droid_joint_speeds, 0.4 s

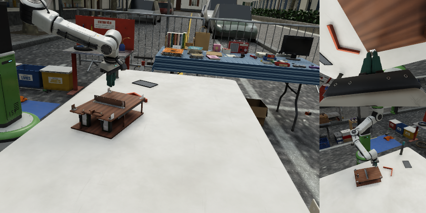R joints 84 69 -109 86 -94 76 29, 682 -203 891, -11 26 -96, -43 -88 -19, 6. Torso joints 549. Base. Camera 1058 -1394 1266, -10 93 -36, 99 13 7

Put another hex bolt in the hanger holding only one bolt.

[-0.01, -0.03, -0.02, -0.04, -0.02, -0.03, -0.02, 1.00, 0.000, 0.000, 0.000, 0.000]
